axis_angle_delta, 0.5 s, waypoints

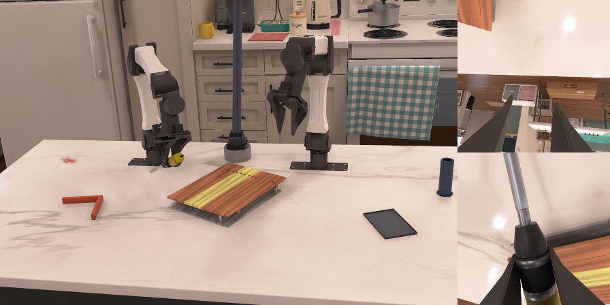R 290 -171 867, 34 15 -93, -73 66 -16, 32. L 398 229 1019, 61 -22 -76, 34 94 0, 40. Camera 2036 417 1634, -90 -20 -38, -19 98 -6

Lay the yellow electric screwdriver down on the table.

right position: -1.7 -14.0 -4.4; rotation: -0.62 0.73 0.27 26.2; gripper: 2.7
left rotation: 0.00 0.58 -0.81 0.2
